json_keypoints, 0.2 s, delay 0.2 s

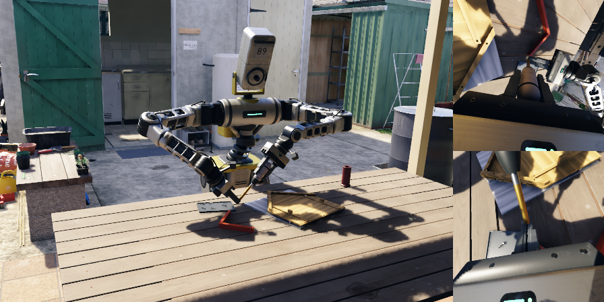R 380 -207 57, 0 67 -74, 100 -1 0, 1. L 384 -107 155, 0 -66 -75, 0 -75 66, 32. Base. Camera 1786 -891 666, -88 40 -25, 41 91 3
{"right": {"points": [380.1, -287.5, 146.3, 370.0, -206.9, 57.3, 390.9, -207.0, 57.3]}, "left": {"points": [383.5, -28.0, 244.8, 384.0, -126.9, 172.0, 384.1, -87.8, 137.5]}, "base": [0.0, 0.0, 0.000]}

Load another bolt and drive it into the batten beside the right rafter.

{"right": {"points": [380.1, -287.7, 146.1, 362.5, -206.9, 57.4, 398.5, -207.1, 57.3]}, "left": {"points": [383.2, -28.4, 245.1, 383.7, -123.3, 168.7, 383.7, -91.6, 140.9]}}
